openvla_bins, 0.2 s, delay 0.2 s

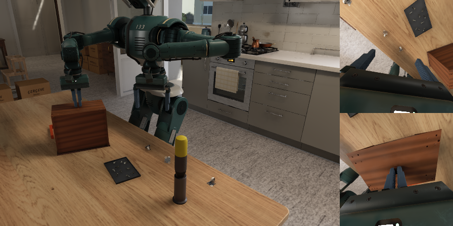R -398 -41 1095, -1 92 40, -93 14 -35, 7. L -69 -28 987, 0 92 38, -97 -10 23, 110. Base. Camera 577, 1 -93 -38

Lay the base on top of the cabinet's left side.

129 128 127 128 128 128 0 128 128 128 128 128 128 255 128 128 128
